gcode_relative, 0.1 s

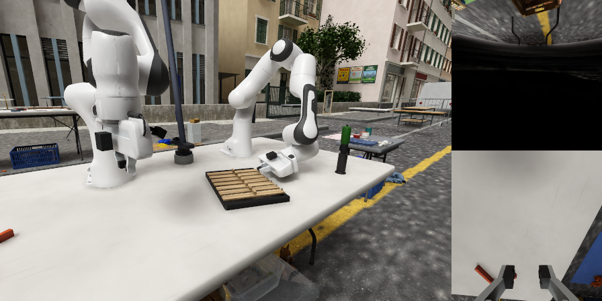R 482 -402 191, 0 0 -100, 99 17 0, 30. L 397 164 41, -36 -88 -30, 93 -36 -4, 6. Camera 1008 -524 355, -76 61 -25, 62 78 2

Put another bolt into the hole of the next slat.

T2 G91 G1 X0.0 Y0.0 Z0.0 A0.0 B0.0 C0.0 S5.7
